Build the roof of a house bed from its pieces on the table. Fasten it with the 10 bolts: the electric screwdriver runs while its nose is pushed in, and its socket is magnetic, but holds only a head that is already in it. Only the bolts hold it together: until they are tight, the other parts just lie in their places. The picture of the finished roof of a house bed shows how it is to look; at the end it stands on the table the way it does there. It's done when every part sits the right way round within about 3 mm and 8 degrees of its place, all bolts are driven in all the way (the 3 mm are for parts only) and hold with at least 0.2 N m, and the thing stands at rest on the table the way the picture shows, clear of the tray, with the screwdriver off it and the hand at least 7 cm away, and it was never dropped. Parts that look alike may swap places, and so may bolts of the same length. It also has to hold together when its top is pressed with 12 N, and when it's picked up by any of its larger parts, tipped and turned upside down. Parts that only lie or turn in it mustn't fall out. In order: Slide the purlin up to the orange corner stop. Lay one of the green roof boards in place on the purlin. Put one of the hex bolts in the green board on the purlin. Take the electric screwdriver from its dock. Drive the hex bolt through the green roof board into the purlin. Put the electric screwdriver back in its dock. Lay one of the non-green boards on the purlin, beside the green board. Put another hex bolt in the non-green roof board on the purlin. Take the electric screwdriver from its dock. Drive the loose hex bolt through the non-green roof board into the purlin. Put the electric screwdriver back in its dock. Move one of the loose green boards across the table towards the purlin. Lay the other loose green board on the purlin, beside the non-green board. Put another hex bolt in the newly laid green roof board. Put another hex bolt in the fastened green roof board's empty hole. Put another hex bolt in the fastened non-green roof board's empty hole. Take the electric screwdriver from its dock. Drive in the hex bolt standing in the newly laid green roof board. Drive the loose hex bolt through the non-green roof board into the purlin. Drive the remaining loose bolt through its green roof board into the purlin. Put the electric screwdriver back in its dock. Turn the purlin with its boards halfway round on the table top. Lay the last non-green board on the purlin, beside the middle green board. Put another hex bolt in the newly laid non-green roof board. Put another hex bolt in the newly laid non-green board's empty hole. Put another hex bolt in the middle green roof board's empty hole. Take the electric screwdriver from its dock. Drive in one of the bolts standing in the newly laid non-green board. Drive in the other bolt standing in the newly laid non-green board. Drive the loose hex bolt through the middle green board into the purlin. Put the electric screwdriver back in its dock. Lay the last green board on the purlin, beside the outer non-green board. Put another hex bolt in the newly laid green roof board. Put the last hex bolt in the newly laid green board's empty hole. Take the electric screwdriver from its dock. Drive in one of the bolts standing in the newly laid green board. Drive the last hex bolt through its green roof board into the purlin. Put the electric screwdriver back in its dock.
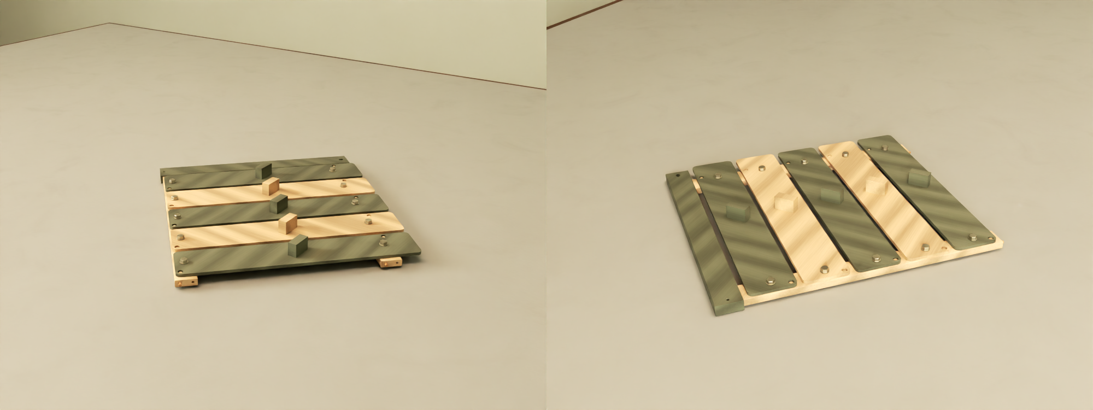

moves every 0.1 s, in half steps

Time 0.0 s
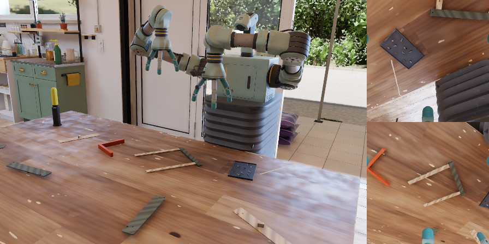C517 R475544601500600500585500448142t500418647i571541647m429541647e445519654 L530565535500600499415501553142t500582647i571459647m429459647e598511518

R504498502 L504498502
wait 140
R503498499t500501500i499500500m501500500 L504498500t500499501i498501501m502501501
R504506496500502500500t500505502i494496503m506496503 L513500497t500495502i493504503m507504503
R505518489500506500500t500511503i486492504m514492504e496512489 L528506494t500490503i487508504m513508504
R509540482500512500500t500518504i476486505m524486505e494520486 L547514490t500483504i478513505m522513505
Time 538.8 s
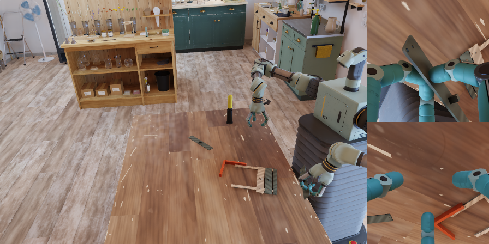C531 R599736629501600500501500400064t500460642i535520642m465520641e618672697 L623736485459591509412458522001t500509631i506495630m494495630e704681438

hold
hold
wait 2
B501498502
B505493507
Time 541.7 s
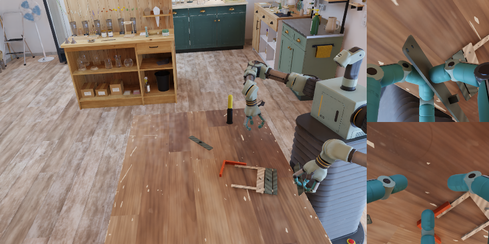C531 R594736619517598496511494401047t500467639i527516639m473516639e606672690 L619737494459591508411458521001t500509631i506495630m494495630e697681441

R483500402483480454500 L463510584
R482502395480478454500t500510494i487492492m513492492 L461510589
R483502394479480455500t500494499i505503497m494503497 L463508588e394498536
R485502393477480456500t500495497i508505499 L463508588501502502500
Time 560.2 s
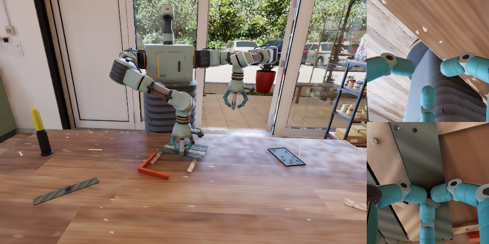C523 R500624455498600500412499452007t500490632i511506633m490505633e437536467 L566586504501600500469500405034t500525632i522487633m478487633e617522552

R497498502
hold
R498498501
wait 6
Ri497500498
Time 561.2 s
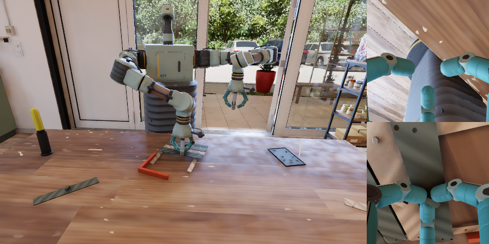C523 R500624455498600500413498451007t500490632i511506633m490505633e438536467 L566585504501600500469500405034t500525632i522487633m478487633e617522552

hold
Rm503500499
hold
hold
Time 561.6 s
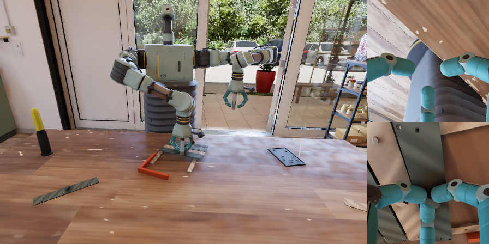C523 R500624455498600500413498451007t500490632i511506633m490505633e438536467 L566585504501600500469500405034t500525632i522487633m478487633e617522552

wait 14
R498500501
R498502501499502503500
R497502502
R497502502
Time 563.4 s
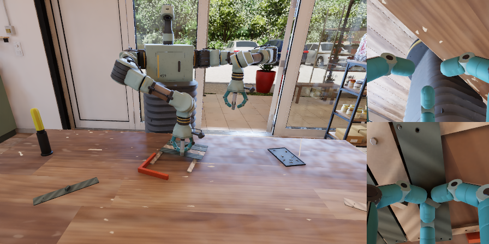C523 R500624454497600500413497451007t500490632i511507633m490505633e439536467 L566585504501600500469500405034t500525632i522487633m478487633e617522552

hold
R498502501
R497502499
hold
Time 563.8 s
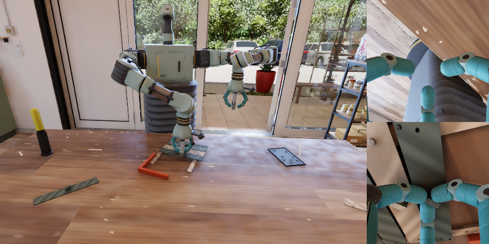C523 R500625454496600500413497452007t500490632i511507633m490505633e439537467 L566585504501600500469500405034t500525632i522487633m478487633e617522552

R497502499m503500498
R498502501500502500500
R498502501
R498502504
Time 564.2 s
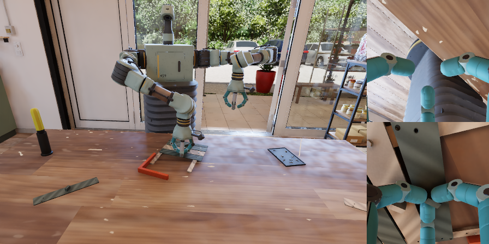C523 R500626454496600500412497452007t500490632i511507633m490505633e439537467 L566585504501600500469500405034t500525632i522487633m478487633e617522552

Ri497499499
hold
Ri497498499m503498499
hold
hold
hold
hold
hold
hold
hold
hold
Ri497499499
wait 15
Rm503499498
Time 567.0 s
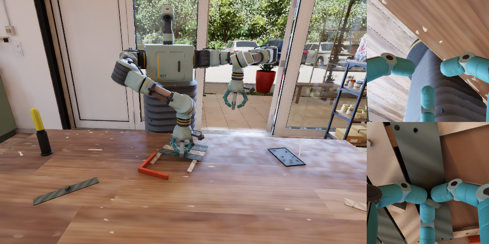C523 R500626454496600500412497452007t500490632i512506633m490505633e439537467 L566585504501600500469500405034t500525632i522487633m478487633e617522552

hold
hold
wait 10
R499500506
hold
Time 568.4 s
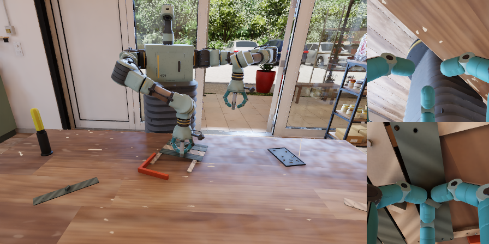C523 R500626454496600500412497452007t500490632i512506633m490505633e439537467 L566585504501600500469500405034t500525632i522487633m478487633e617522552

R500500507
R499498503
hold
R497498499
hold
R496500501
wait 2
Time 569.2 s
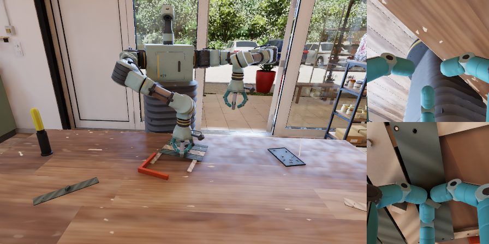C523 R500627455496600500412497452006t500490632i511506633m490504632e439538467 L566585504501600500469500405034t500525632i522487633m478487633e617522552

R497498502
hold
hold
hold
hold
hold
hold
hold
hold
hold
hold
hold
hold
hold
Rm503500499
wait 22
Ri499500500m501500500
Rt500499500i501500500m499500500
Rt500498500i502501500m498501500
Rt500496500i503502500m497502500
Rt500495500i504503500m496503500
Rt500493500i506504500m494504500
Ri506504500m496503500
